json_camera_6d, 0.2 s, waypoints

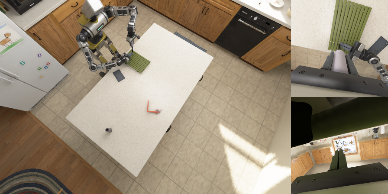R -165 -536 1493, 71 -62 33, -70 -69 19, 2. L -150 -588 1346, -4 30 95, -58 77 -27, 34. Base. Camera 1364, 4 -30 -95
{"right": {"position": [-0.165, -0.536, 1.493], "rotation": [-0.109, 0.359, 0.927, -0.695, -0.694, 0.187], "gripper": 0.002}, "left": {"position": [-0.150, -0.588, 1.346], "rotation": [0.810, 0.568, -0.143, -0.585, 0.766, -0.267], "gripper": 0.034}, "base": [0.000, 0.000, 0.000]}

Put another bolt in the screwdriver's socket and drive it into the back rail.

{"right": {"position": [-0.165, -0.537, 1.491], "rotation": [-0.103, 0.355, 0.929, -0.696, -0.693, 0.188], "gripper": 0.000}, "left": {"position": [-0.150, -0.587, 1.350], "rotation": [0.810, 0.568, -0.144, -0.585, 0.766, -0.266], "gripper": 0.024}, "base": [0.000, 0.000, 0.000]}
